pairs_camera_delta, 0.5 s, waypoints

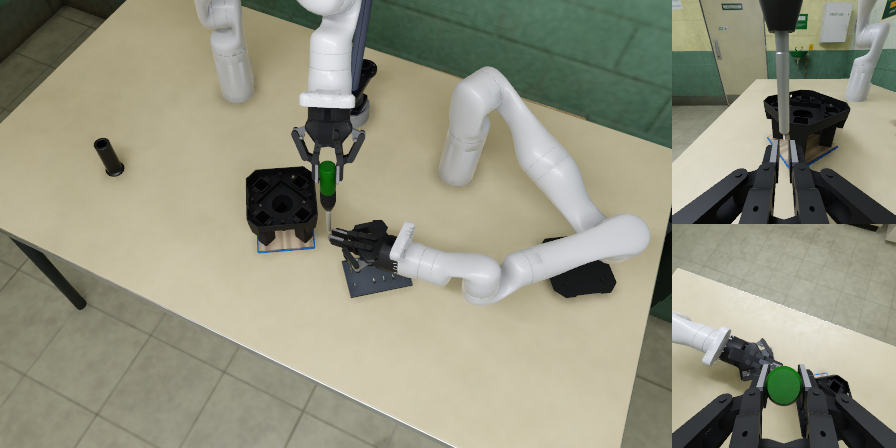R -15 -99 1069, -3 88 47, -100 -5 3, 31. L 11 31 1257, -88 -26 39, 43 -77 47, 10. Camera 1987, 1 -52 -85

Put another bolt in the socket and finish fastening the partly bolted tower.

R: position x=-8 y=-27 z=+0 rotation rx=+0.1 ry=+0.7 rz=+1.4 grip=-31 | L: position x=+31 y=+16 z=+1 rotation rx=+9.5 ry=+11.2 rz=-12.7
